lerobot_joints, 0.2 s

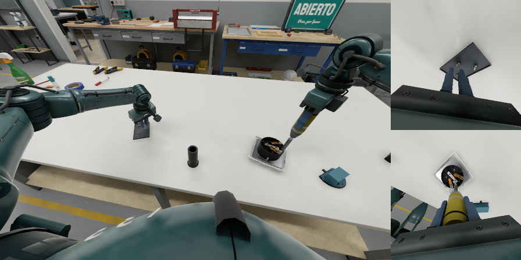R joints 91 49 -80 91 -89 100 -2, 499 -264 217, 0 1 -100, 70 -71 -1, 37. L joints 83 45 -103 76 68 -72 -86, 573 365 41, 19 29 -94, -83 55 0, 13. Torso joints 350. Base. Camera 109 15 520, 69 13 -71, 18 -98 0
{"right_j1.pos": 90.7, "right_j2.pos": 49.1, "right_j3.pos": -80.2, "right_j4.pos": 91.4, "right_j5.pos": -89.0, "right_j6.pos": 100.2, "right_j7.pos": -2.2, "right_grip.pos": 33, "left_j1.pos": 82.8, "left_j2.pos": 45.4, "left_j3.pos": -102.7, "left_j4.pos": 76.0, "left_j5.pos": 68.1, "left_j6.pos": -71.8, "left_j7.pos": -85.6, "left_grip.pos": 11, "t1.pos": 349.7, "forward.pos": 0.0, "left.pos": 0.0, "turn_left.pos": 0.0}

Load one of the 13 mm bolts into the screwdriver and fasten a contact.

{"right_j1.pos": 90.8, "right_j2.pos": 48.8, "right_j3.pos": -80.3, "right_j4.pos": 91.7, "right_j5.pos": -89.0, "right_j6.pos": 100.6, "right_j7.pos": -1.7, "right_grip.pos": 0, "left_j1.pos": 82.8, "left_j2.pos": 45.4, "left_j3.pos": -102.7, "left_j4.pos": 76.0, "left_j5.pos": 68.1, "left_j6.pos": -71.8, "left_j7.pos": -85.5, "left_grip.pos": 11, "t1.pos": 349.8, "forward.pos": 0.0, "left.pos": 0.0, "turn_left.pos": 0.0}
